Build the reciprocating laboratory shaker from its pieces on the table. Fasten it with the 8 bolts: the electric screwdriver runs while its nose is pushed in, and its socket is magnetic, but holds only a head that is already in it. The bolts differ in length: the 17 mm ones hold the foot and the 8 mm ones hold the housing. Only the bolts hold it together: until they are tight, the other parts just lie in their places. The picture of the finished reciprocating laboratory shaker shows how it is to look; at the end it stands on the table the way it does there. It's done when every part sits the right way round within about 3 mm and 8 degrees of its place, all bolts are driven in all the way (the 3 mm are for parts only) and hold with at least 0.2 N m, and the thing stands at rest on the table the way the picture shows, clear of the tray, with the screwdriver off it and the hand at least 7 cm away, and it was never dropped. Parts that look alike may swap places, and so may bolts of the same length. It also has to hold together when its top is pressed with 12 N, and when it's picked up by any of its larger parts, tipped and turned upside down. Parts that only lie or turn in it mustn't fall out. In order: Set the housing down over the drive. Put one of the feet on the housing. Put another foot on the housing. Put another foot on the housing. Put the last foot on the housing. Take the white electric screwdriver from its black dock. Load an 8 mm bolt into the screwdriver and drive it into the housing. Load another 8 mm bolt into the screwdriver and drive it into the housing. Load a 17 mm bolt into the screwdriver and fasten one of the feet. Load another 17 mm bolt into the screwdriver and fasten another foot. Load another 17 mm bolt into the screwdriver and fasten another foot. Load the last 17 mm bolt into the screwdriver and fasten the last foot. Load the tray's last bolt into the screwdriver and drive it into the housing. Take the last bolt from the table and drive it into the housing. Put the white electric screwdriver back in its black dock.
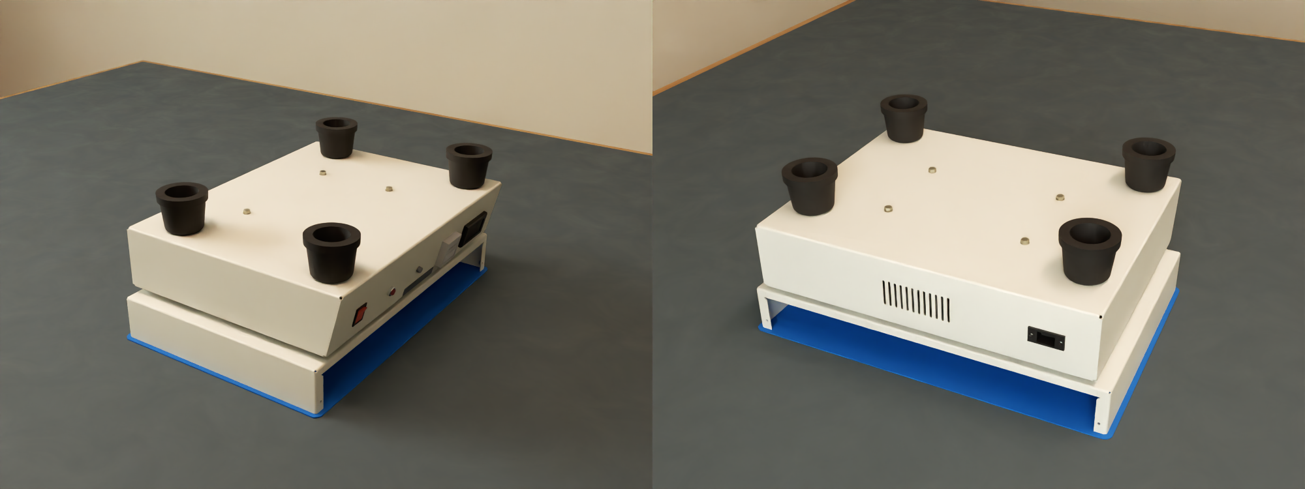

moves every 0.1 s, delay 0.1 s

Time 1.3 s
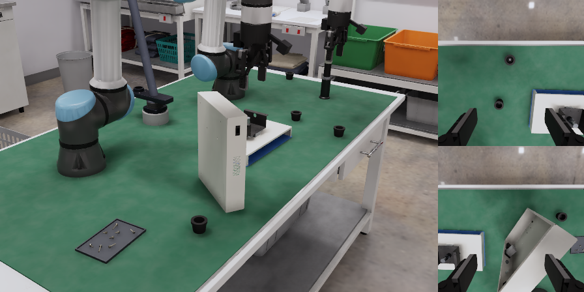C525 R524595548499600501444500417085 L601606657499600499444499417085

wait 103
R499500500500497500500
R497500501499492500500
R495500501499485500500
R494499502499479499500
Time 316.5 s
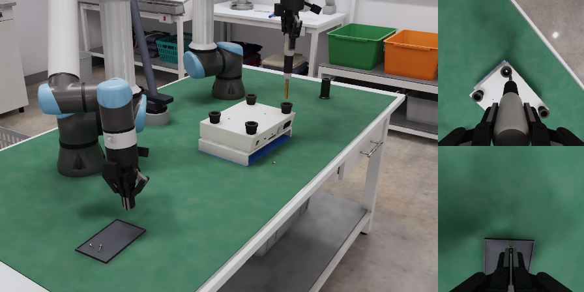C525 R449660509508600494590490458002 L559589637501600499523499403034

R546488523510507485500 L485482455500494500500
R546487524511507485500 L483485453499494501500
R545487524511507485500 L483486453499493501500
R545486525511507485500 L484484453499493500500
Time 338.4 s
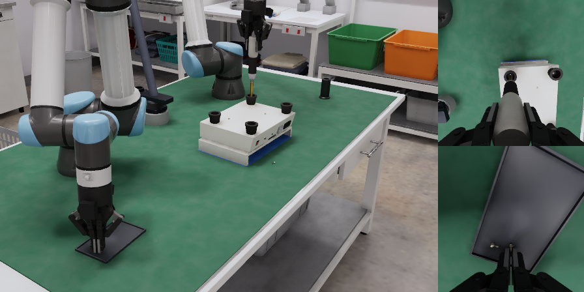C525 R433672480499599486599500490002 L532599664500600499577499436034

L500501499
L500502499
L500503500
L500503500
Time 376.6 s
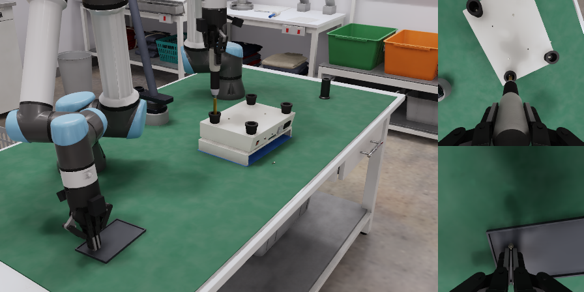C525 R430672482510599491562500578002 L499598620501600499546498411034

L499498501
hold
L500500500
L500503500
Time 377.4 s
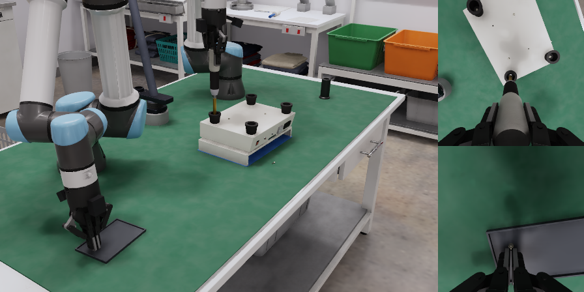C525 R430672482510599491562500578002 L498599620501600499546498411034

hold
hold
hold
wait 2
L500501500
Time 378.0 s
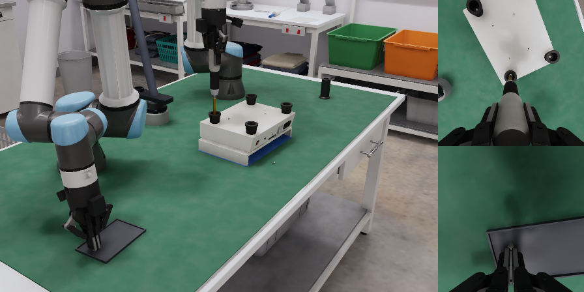C525 R430672482510599491562500578002 L499599620501600499546498411034

L501497500
L501494500
hold
L500499500
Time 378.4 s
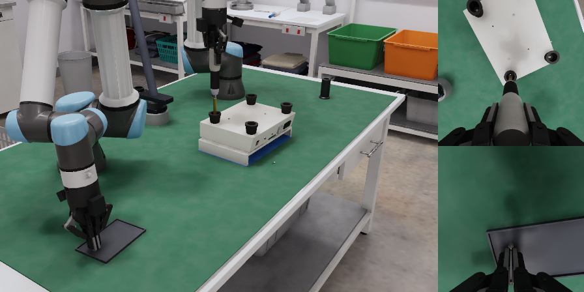C525 R430672482510599491562500578002 L499598620501600499546498411034

L500503501
L500504501
hold
hold
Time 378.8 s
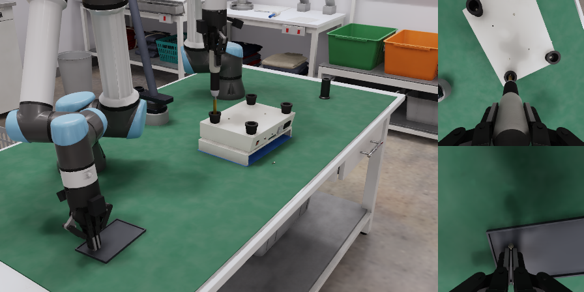C525 R430672482510599491562500578002 L499600620501600499546498411034

hold
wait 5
L499499499
L498499499
hold
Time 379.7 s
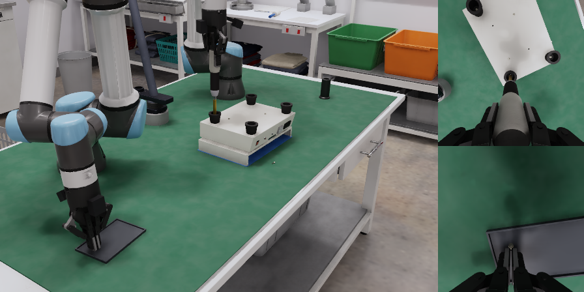C525 R430672482510599491562500578002 L499599620501600499546498411034

L499501499
L500503499
L500504500
L500503501
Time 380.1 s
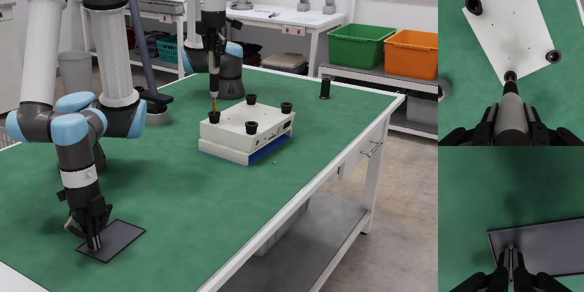C525 R430672482510599491562500578002 L498601620501600499546498411034

hold
hold
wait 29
L500500500
L500499499
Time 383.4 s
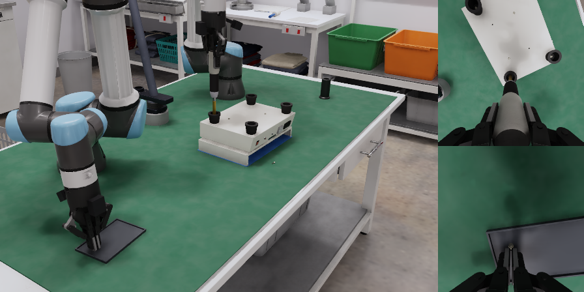C525 R430672482510599491562500578002 L498601620501600499546498411034

hold
hold
L500501500
L501503500
hold
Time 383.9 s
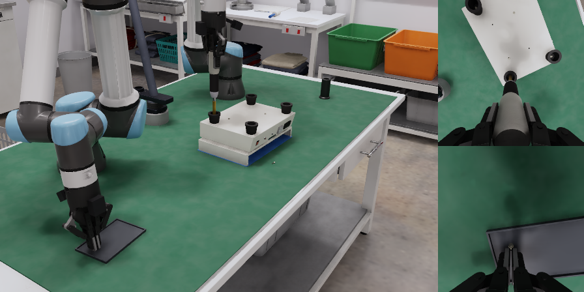C525 R430672482510599491562500578002 L498601620501600499546498411034

hold
L500502500500500500500
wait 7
L500503500
L500505500
L500505500
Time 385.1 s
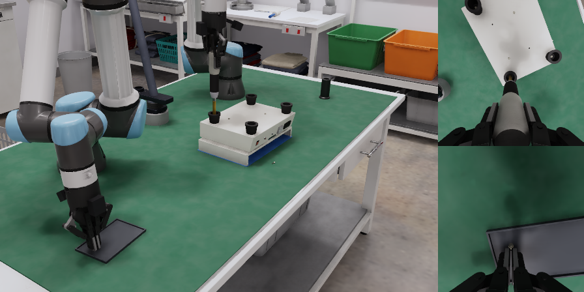C525 R430672482510599491562500578002 L498601620501600499546499411034

L500505500
L500505500
L500506500
hold
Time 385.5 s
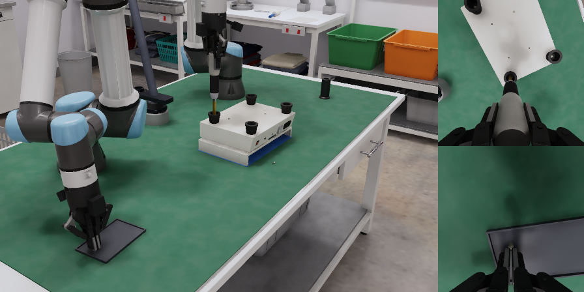C525 R430672482510599491562500578002 L498602619501600499546499411034

L499506500
hold
hold
L500506501
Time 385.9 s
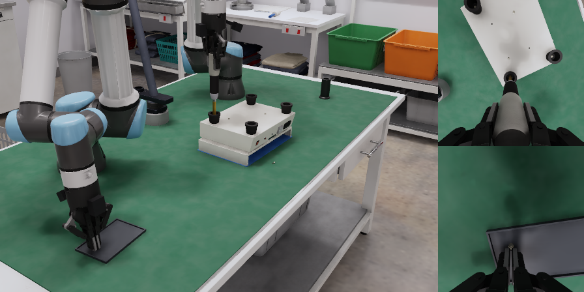C525 R430672482510599491562500578002 L498602619501600499546498411034

hold
L500507500
hold
hold
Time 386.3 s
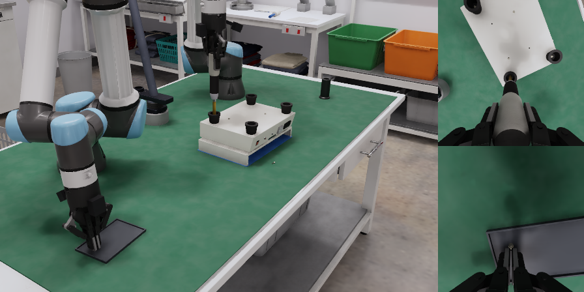C525 R430672482510599491562500578002 L498602619501600499546498411034

L500506501500500500500
hold
L500507501
hold
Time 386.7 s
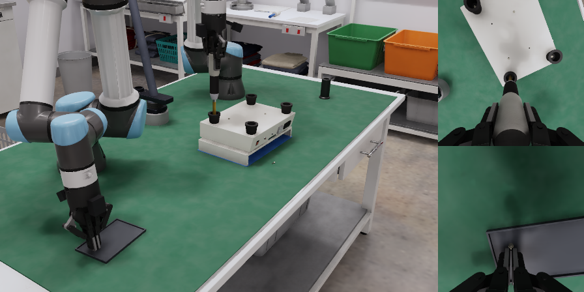C525 R430672482510599491562500578002 L498602619501600499546498411034

hold
hold
hold
hold
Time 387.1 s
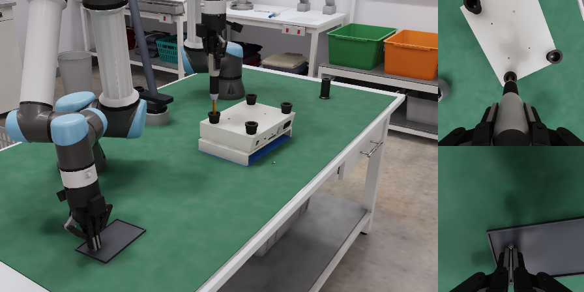C525 R430672482510599491562500578002 L498602619501600499546498411034

hold
hold
L500507501
hold
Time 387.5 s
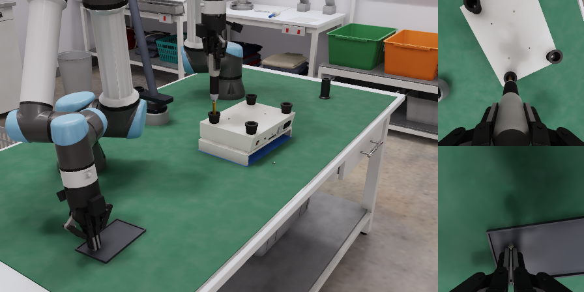C525 R430672482510599491562500578002 L498602619501600499546498411034

hold
hold
hold
hold
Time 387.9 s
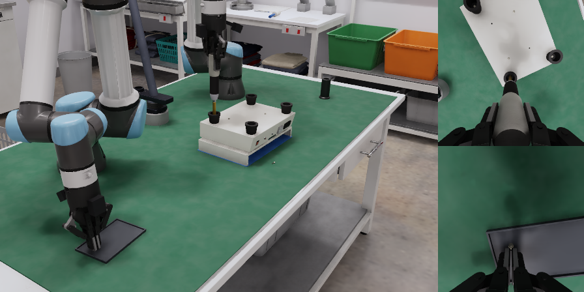C525 R430672482510599491562500578002 L498603620501600499546498411034

L500507500
hold
hold
L499507501
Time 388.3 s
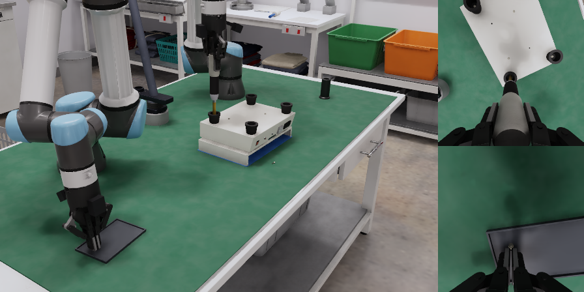C525 R430672482510599491562500578002 L498603619501600499546499411034

hold
hold
hold
hold
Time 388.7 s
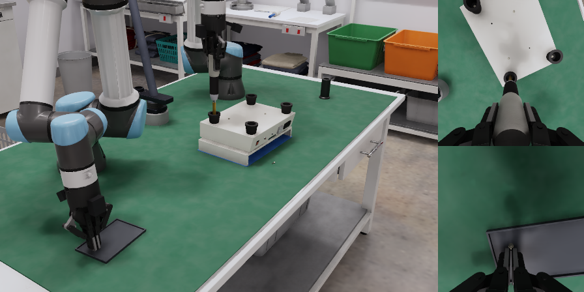C525 R430672482510599491562500578002 L498603619502600499546498411034

hold
hold
hold
L500507501
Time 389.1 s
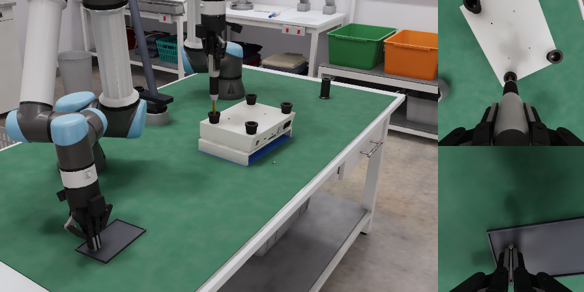C525 R430672482510599491562500578002 L498603619501600499546498411034

hold
hold
L500506500501500500500
hold
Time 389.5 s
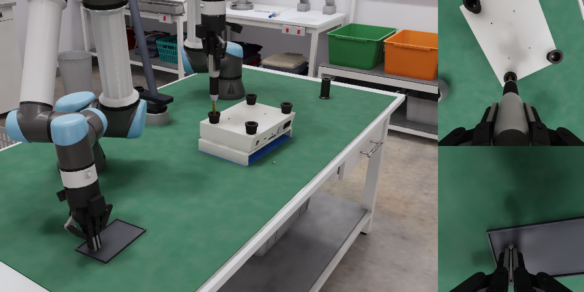C525 R430672482510599491562500578002 L498603620501600499546498411034

L500507501
hold
hold
hold
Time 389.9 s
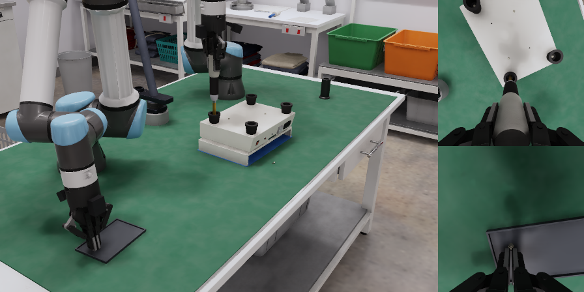C525 R430672482510599491562500578002 L498603620501600499546498411034

hold
hold
hold
hold
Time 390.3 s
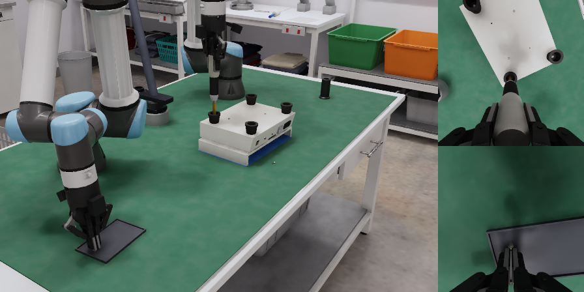C525 R430672482510599491562500578002 L498603620501600499546498411034

hold
L500507501500500500500
hold
hold
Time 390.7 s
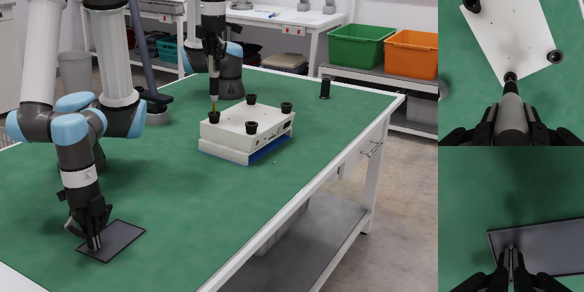C525 R430672482510599491562500578002 L498603620501600498546498411034

hold
L500506500
hold
L500507500
